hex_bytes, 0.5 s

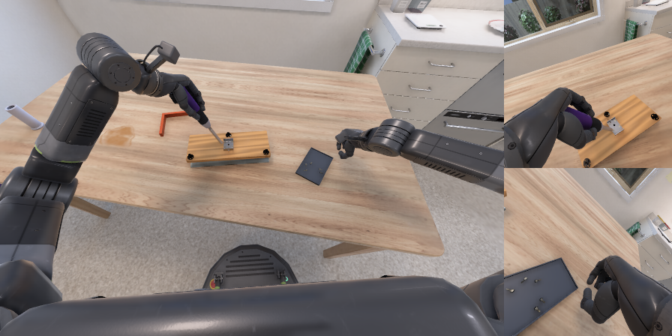R 325 500 383, 0 100 0, 7 0 100, 1, tips 17 36 106, 18 59 108, 7 44 74, -10 40 66, -21 39 60. L -156 334 409, 37 93 -4, -6 -2 -100, 22, tips 13 -25 124, 23 -59 124, 6 -65 124, -11 -44 56, -22 -42 51. Base. Head -3 53. Camera 557, 0 85 53, 100 0 0

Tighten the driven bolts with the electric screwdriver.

800800800800800800FDE8008008008008008008008008008008008008008008008F679182E80D6517ECEF480D7F9801800800800800800800800800800800800800800800800800800
